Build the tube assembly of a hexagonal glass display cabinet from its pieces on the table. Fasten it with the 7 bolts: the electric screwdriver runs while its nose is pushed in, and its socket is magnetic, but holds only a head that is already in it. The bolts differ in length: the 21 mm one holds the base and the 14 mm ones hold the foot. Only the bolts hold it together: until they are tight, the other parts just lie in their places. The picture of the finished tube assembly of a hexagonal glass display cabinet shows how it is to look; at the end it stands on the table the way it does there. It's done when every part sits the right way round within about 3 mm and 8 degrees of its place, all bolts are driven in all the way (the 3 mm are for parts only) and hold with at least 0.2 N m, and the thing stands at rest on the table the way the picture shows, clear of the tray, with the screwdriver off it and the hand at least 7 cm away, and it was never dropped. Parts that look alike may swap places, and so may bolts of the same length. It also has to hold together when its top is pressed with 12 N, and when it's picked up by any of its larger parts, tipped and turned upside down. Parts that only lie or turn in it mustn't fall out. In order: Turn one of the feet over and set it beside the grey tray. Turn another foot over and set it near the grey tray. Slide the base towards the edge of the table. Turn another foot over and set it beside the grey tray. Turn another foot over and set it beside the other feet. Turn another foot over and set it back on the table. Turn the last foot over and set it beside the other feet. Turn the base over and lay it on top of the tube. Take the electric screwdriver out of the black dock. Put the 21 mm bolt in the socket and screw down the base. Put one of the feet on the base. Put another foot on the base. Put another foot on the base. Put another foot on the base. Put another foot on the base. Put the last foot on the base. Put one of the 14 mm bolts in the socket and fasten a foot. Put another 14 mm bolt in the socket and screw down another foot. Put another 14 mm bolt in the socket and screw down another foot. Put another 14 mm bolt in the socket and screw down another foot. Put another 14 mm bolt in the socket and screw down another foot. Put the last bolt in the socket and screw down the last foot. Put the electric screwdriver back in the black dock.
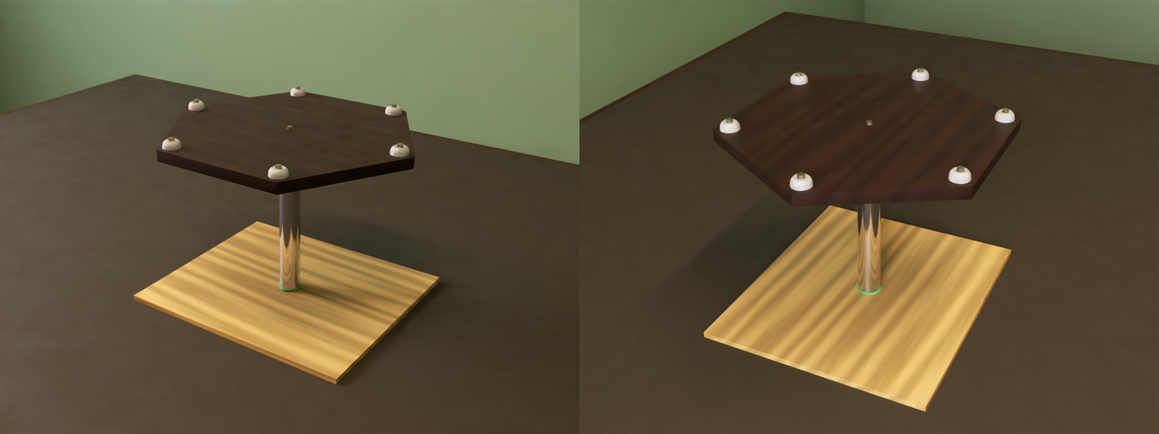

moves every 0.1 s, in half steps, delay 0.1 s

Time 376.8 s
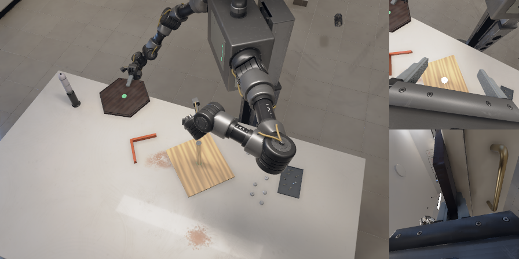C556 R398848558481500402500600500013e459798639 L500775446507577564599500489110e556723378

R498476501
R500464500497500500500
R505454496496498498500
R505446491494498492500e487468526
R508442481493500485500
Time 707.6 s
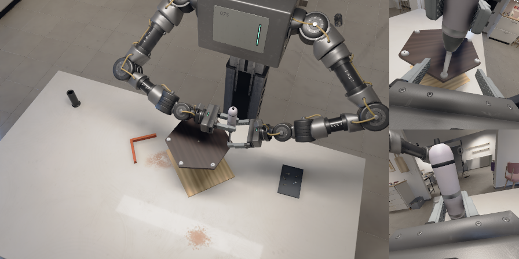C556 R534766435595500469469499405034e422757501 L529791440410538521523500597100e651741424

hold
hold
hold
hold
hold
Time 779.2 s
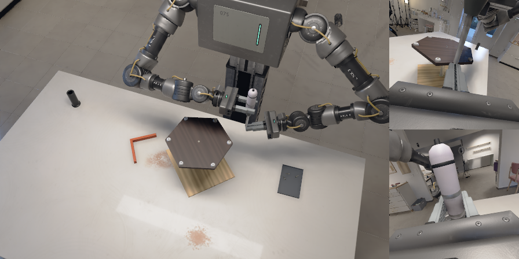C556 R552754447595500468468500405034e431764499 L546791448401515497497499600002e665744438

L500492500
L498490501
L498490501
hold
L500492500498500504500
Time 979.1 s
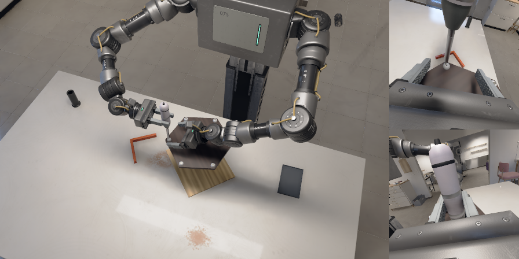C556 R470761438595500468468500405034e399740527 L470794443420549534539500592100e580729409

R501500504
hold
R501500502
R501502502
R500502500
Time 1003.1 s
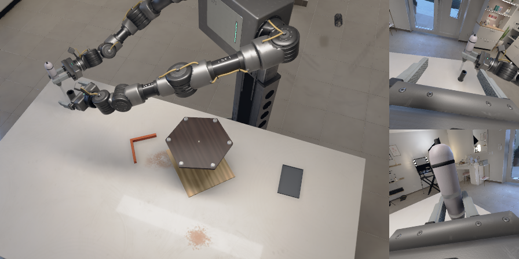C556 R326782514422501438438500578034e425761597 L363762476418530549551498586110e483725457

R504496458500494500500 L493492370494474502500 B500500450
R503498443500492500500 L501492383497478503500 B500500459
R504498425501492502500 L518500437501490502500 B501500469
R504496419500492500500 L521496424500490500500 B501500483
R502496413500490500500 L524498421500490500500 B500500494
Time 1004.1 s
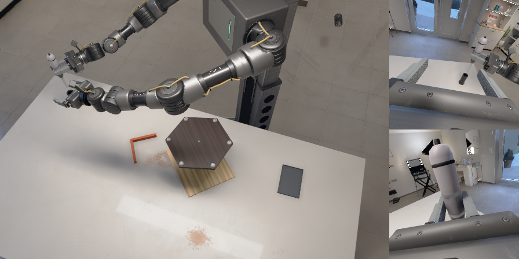C556 R325782527418500443443499582034e433761599 L357762479418530549551500586110e476723437

R501498502
hold
hold
hold
hold
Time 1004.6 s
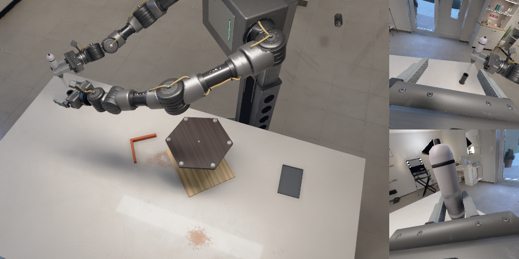C556 R325782526418501443443500582034e432761599 L357761478418530548550500586110e476723436

hold
hold
hold
hold
hold
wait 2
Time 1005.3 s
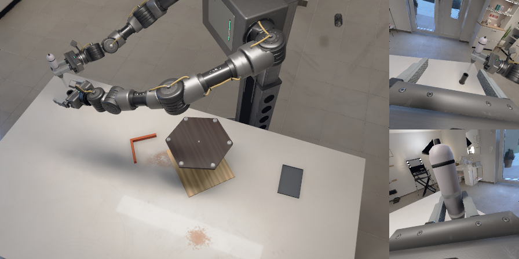C556 R325782526418501443443500582034e432761599 L357761478418530548551500586110e476723436

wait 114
R503498503
R502496506
R502496512500502500500
R502496512
R502496509
R501496504498500501500
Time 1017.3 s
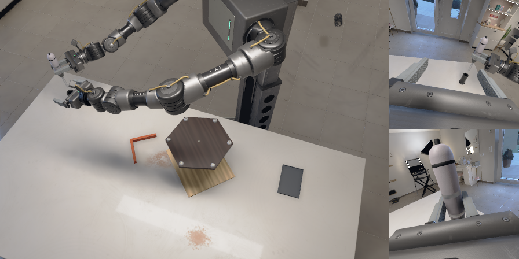C556 R325782528417501444444500583034e433761600 L357761478418530548551500586110e476723436

hold
hold
R502496499
hold
hold
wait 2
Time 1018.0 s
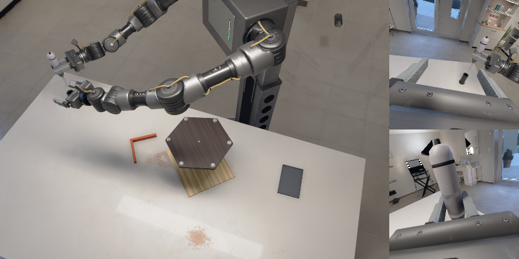C556 R325782528417500444444500583034e433761601 L357761478418530548551500586110e476723436

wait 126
R499498498
R496498498
hold
hold
hold
hold
hold
hold
hold
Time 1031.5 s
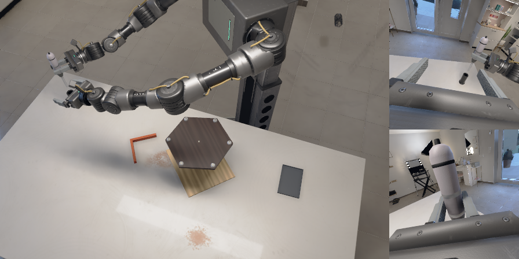C556 R325782528417500444444500583034e433761600 L357761478418530548551500586110e476723436

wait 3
R502498499 L502500499
R502508499e500512500 L502510499
R502524499e500528500 L503526500e500526500
R502540499e501544502 L501542502e500544500
R500550500e500554503 L500552500e500554500
R500560500e500564503 L500562500e500564500
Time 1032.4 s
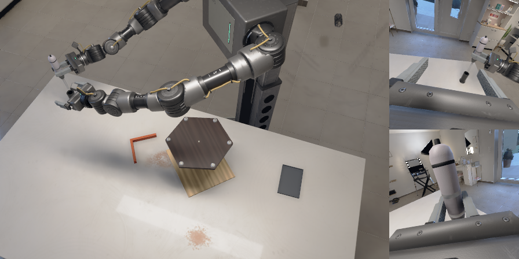C556 R325787528417500444444500583034e433765599 L358766478418530548551500586110e476728436

R500566500e498570504 L502566499e500568497
R502566499e497574505 L503568500e499570496
R502562499e493576511 L500564500e498566494
R500556497e491572518 L500558500e497560493
R499546498e488564520 L500544500e497548487
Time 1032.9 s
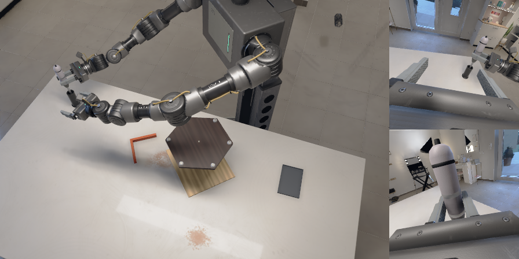C556 R325803528417501444444500583034e434780597 L358783478418530548550500586110e476744437

R499532498e486552521 L500530500e496534485
R500514500e488534520 L500514500e496518488
R500500500
hold
hold
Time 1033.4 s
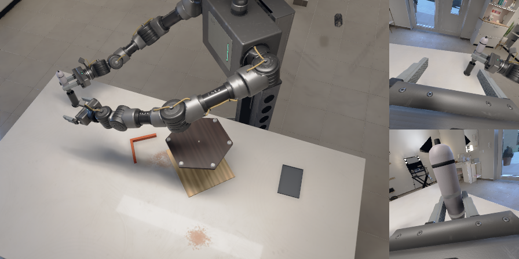C556 R325811528417500444444500583034e433789600 L357790478418530548550500586110e476752436

hold
hold
hold
hold
hold
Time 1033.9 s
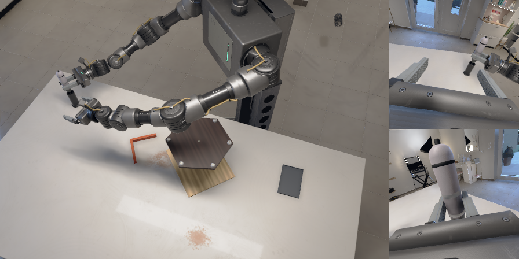C556 R325810528417500444444500583034e433789600 L357790478418530548551500586110e476752436

hold
R500500500
R500506500
R500508500
R503508500
R503506500
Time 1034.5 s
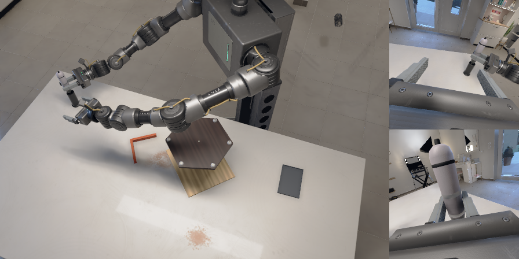C556 R324812528417500444444500583034e433789599 L357790478418530548551500586110e476752436

R503508500
R500508500
R500508500
R500506500
R500498500
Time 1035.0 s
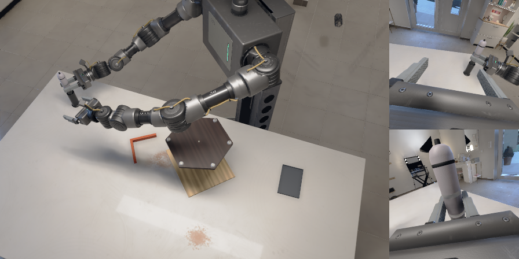C556 R325814528417500444444500583034e433790597 L357790478418530548551500586110e476752436

R500494500
hold
hold
hold
hold
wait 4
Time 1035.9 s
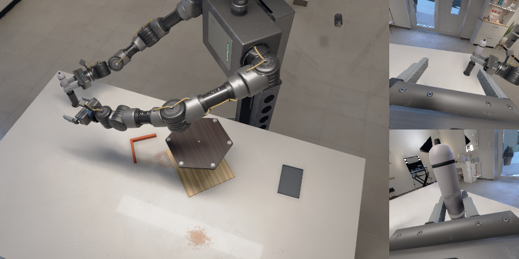C556 R325814528417500444444500583034e433790597 L357790478418530548551500586110e476752436

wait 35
R500500500
R500502500
R500504500
R500502500
hold
hold
R500502500
hold
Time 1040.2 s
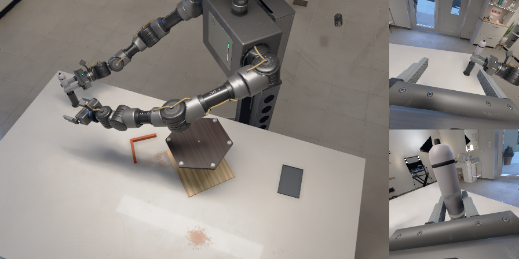C556 R325814528417500444444500583034e433790597 L357790478418530548551500586110e476752436

hold
hold
R498500501
R498502501
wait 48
R498502501500500500536
hold
hold
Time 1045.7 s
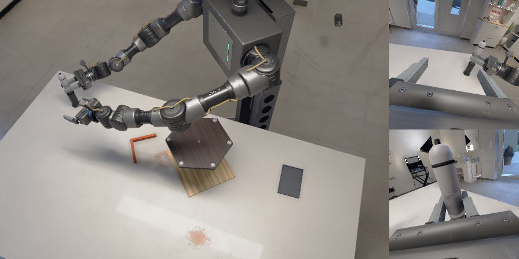C556 R325815528418500443443500582034e433790596 L358790478418530548551500586110e476752436

hold
hold
hold
hold
hold
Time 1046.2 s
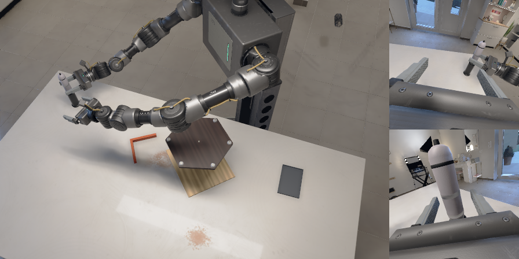C556 R325815528417500444444500583070e433790596 L357790478418530548551500586110e476752436

hold
R503500500
R507498502
R516496510e503500529
R525494518
R537492527
R548490531
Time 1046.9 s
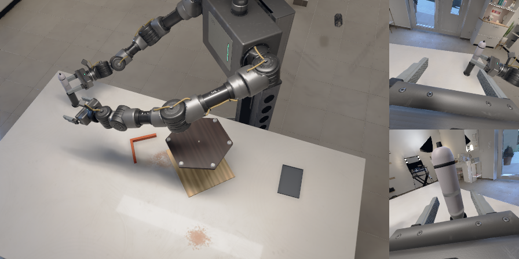C556 R328815530417500444444500583070e434791601 L357790478418530548551500586110e476752436

R556484537
R564478541
R570468546
R573458549
R572452547
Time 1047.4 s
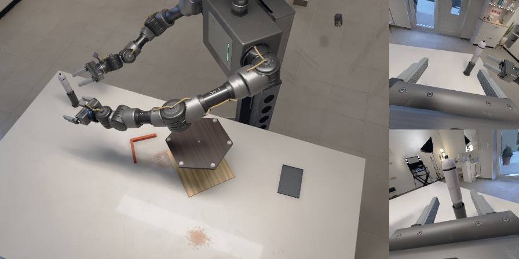C556 R342810539417501444444500583070e441791622 L357790478418530548551500586110e476752436

R562452542
R545464530
R529476520
R512488508
R504496502
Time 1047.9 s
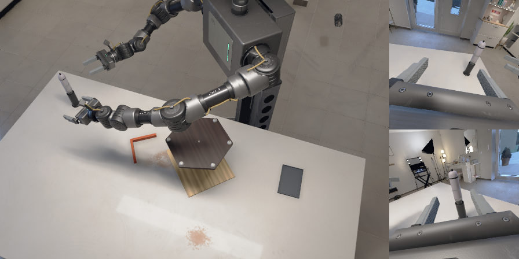C556 R356801549417500444444500583070e447786639 L358790478418530548551500586110e476752436

hold
R500500500
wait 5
R500494500 L500494500
R500482500e498482501 L500482500e500484500
R500466500e500464500 L500466500e500466500
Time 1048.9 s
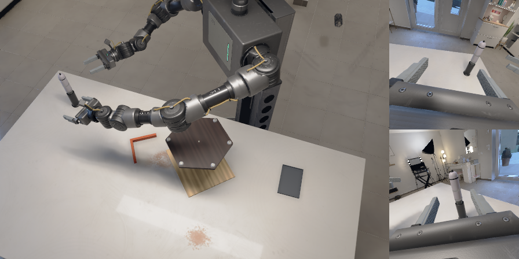C556 R356800549417500443443500583070e447786640 L357790478418530548551500586110e476751436

R503452500e500450500 L502452499e500450500
R503442500e502442499 L503442500e500442500
R500436500e502434499 L501434502e500436500
R500434500e502432499 L500434500e500434503
R500438500e505432496 L500438500e501436504
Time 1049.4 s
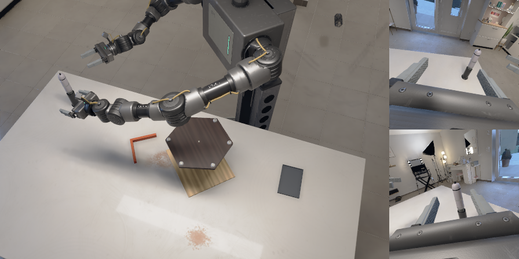C556 R356788549418500443443500582070e446774640 L357777478418530548551500586110e476739436

R500444500e507438492 L502444499e502446506
R500456500e508450491 L502456499e502458506
R502474499e511466491 L502474499e503474507
R502490499
hold
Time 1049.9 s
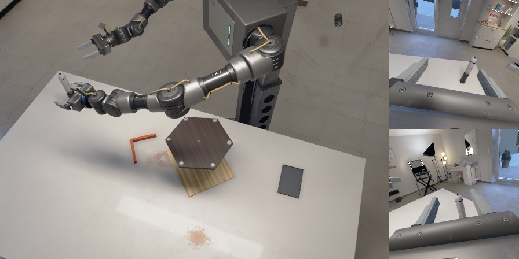C556 R356775549418500443443500582070e446761640 L357765478418530548551500586110e476727436

hold
hold
hold
hold
hold
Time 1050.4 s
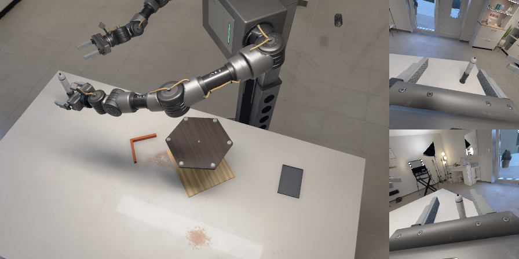C556 R356775549418500443443500582070e447761640 L357765478418530548551500586110e476727436

R500500500
hold
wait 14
L503498500
L512498496
L524496488
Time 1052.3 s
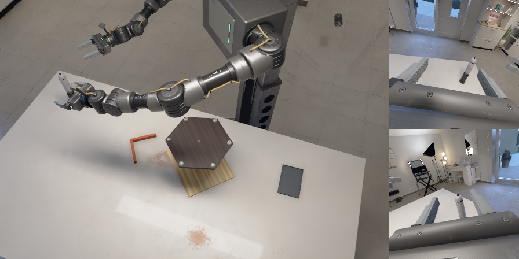C556 R356775549417500443443500583070e447761640 L358765478418530548551500586110e476727436

L545496479500502500500
L563496470500504500500
L584496461500504500500
L599492456500506500500
L603492455499506498500
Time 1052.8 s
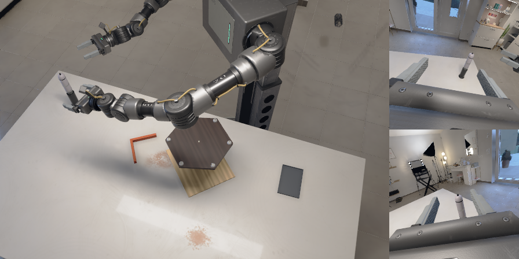C556 R356775549418500443443500582070e447761640 L370764473418530549552500586110e485725419

L603492458499506498500
L601494460500506500500
L603494458500506500500
L600496458502506499500
L600496458500506497500
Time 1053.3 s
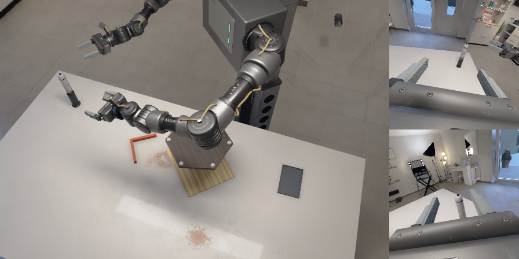C556 R356775549418500443443500582070e447761640 L395762462420531552555501584110e505722398

L600496458499506498500
L601494457500506500500e592480451
L600494458500506500500
L598494459500506500500
L599494456499506498500
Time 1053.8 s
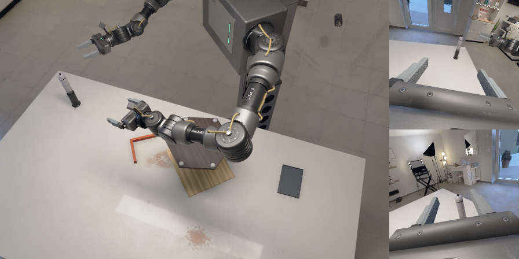C556 R356775549418500443443500582070e447761640 L420761451423532555558501581110e527718385

L602494454499506498500
L606494453502506499500
L607496455502506499500
L603496455500506500500
L599496456499506498500
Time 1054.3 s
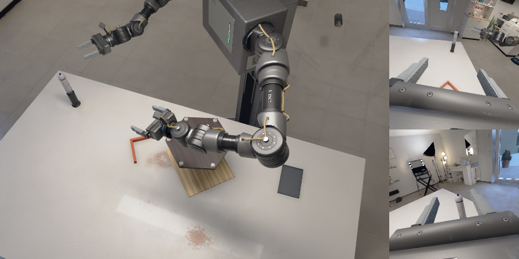C556 R356775549418500443443500582070e447761640 L445759439425532558561500579110e554715378

L597496455499506498500
L599494454500506500500
L601494457500506500500
L603494458500506500500
L603492458502506499500
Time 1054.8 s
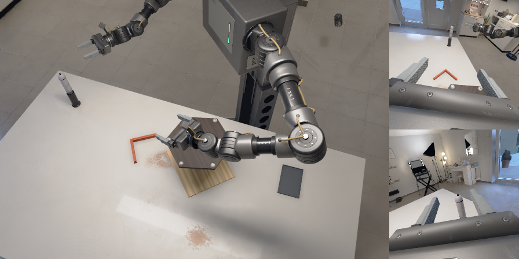C556 R356775549418500443443500582070e447761640 L470758428428533561565501576110e581711380

L604492457500506497500
L603492458499506498500
L601492457
L601496457500506500500e581494543
Re500500500 L603498455502506499500
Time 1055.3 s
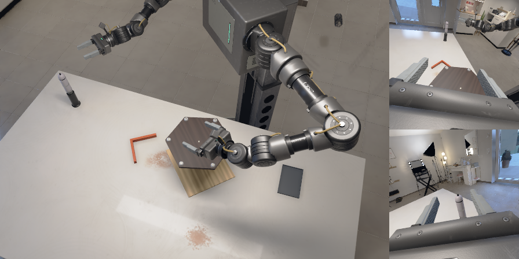C556 R356775549418500443443500582070e447761640 L493756419430534563568501574110e605707389

L600496455502506499500e562492542
Re502494496 L597492455500506500500
L599494456499506498500e546490535
L599490456
L589494461502504499500
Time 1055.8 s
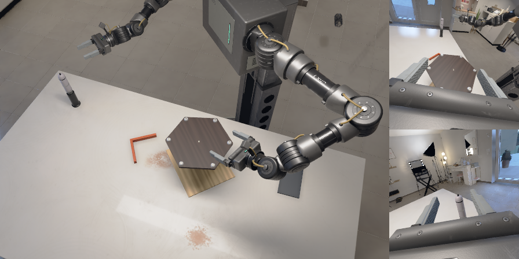C556 R356775549417500444444500583070e447760640 L520754407434534566571501571110e620703399

L576492464502506499500
L553494473
L533498481
L518500491
hold
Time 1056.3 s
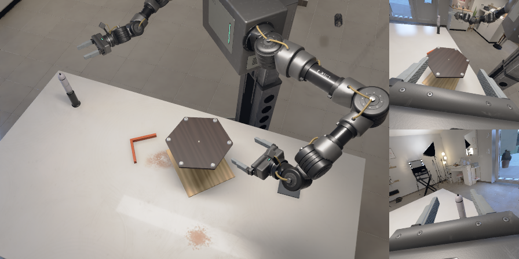C556 R356775549417500444444500583070e447761640 L536753400436534568573500569110e624698402

hold
hold
hold
hold
hold
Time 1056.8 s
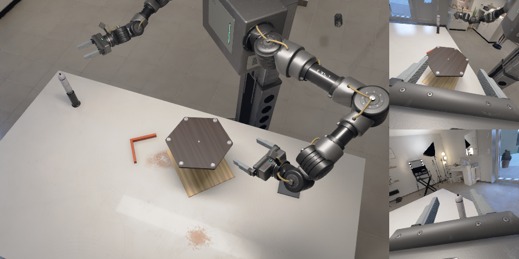C556 R356775549417500444444500583070e447761640 L538753399436534568573500568110e624697402

hold
hold
hold
hold
hold
